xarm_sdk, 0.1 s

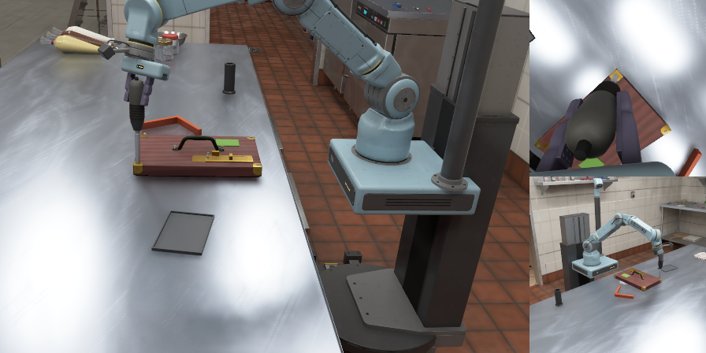R 723 136 194, 20 29 -94, 86 -51 2, 34. Base. Camera 579 1364 586, -13 -89 -43, -99 11 7
arm.set_servo_cartesian([723.1, 135.6, 193.9, 178.6, -20.6, 59.9])
arm.set_gripper_position(396)
base.move(0.0, 0.0, 0.0)

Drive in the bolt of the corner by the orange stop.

arm.set_servo_cartesian([723.0, 136.3, 187.9, 179.0, -20.3, 59.8])
arm.set_gripper_position(0)
base.move(0.0, -0.1, 0.0)
